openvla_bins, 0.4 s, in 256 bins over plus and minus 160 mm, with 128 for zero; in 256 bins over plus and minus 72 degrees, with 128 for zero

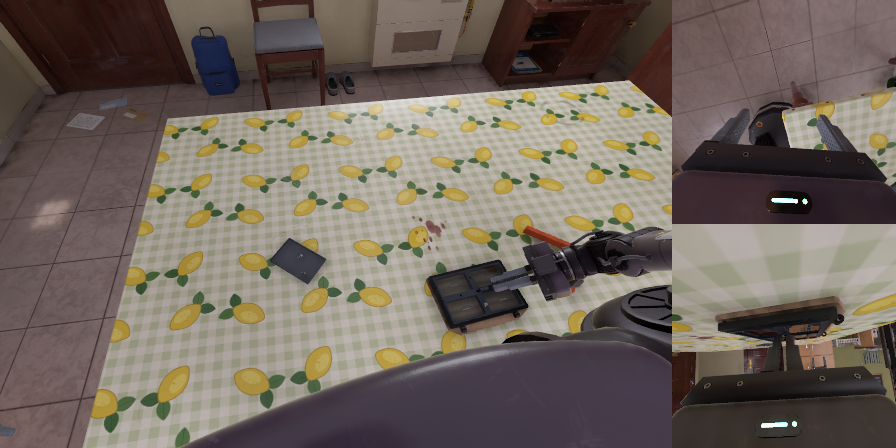R 359 133 715, -84 36 41, 8 82 -57, 6. L -503 350 446, 0 57 82, 18 -81 56, 98. Base. Head -20 55. Camera 698, 0 -57 -82

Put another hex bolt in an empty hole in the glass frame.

128 126 130 128 128 128 8 128 128 128 128 128 128 226 128 128 128 128 128
